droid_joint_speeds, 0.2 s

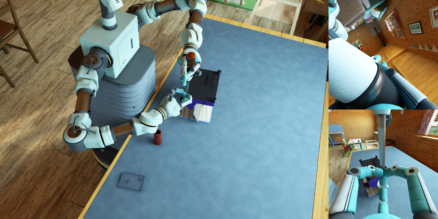R joints 80 71 -79 114 -31 33 -139, 495 -168 1105, 35 93 -12, 79 -36 -50, 0, tips 0 -8 132, 7 4 132, -6 3 132. L joints 121 11 -105 96 -31 -12 66, 509 -240 1278, 28 -96 -2, 96 28 1, 18, tips 0 -20 140, 9 -10 154, -16 -8 155. Torso joints 316. Base. Camera 718 -947 2034, -24 57 -79, 92 40 1

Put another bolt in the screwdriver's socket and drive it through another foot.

[0.00, 0.00, 0.00, 0.00, 0.00, 0.00, 0.00, 1.00, 0.000, 0.000, 0.000, 0.000, 0.000, 0.000, 0.000, 0.000, 0.000, 0.01, 0.00, 0.00, 0.00, 0.01, -0.01, 0.00, 0.82, 0.000, 0.000, 0.000, 0.007, 0.000, 0.001, 0.000, 0.000, 0.000, 0.000, 0.000, 0.000, 0.00]
